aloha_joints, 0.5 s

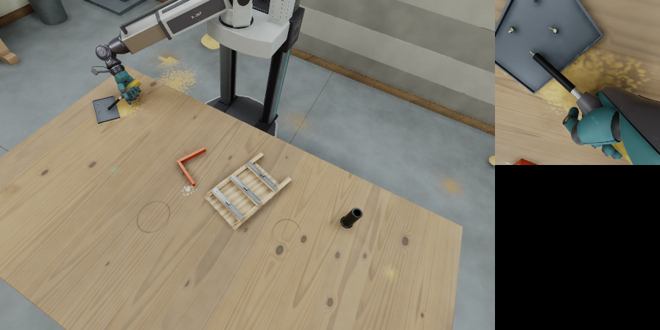R joints 42 70 157 42 -94 70, 564 -230 46, 40 91 -10, -18 -3 -98, 0, tips 36 64 102, 19 32 74, 6 29 74, -8 26 68, -20 28 67. Torso joints 660. Base. Camera 1121 610 943, -50 -21 -84, -49 87 7
[0.739, 1.214, 0.157, 0.730, -1.639, 1.216, 0.00, 0.036, 0.064, 0.102, 0.019, 0.032, 0.074, 0.006, 0.029, 0.074, -0.008, 0.026, 0.068, -0.020, 0.028, 0.067, 0.660, 0.000, 0.000, 0.000]

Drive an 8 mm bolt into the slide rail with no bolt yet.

[0.728, 1.222, 0.169, 0.731, -1.639, 1.235, 0.00, 0.033, 0.065, 0.102, 0.021, 0.031, 0.067, 0.005, 0.029, 0.074, -0.009, 0.026, 0.060, -0.018, 0.027, 0.051, 0.660, 0.000, 0.000, 0.000]
